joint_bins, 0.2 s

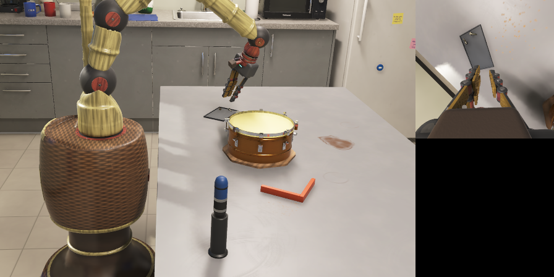R joints -11 14 29 84 22 69 -39, 532 200 118, -29 30 -91, 57 -71 -42, 22. Torso joints 64. Base. Camera 264 -1623 694, 9 92 -39, 100 -8 3

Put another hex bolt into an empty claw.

110 129 130 127 117 117 109 42 128 128 128 128
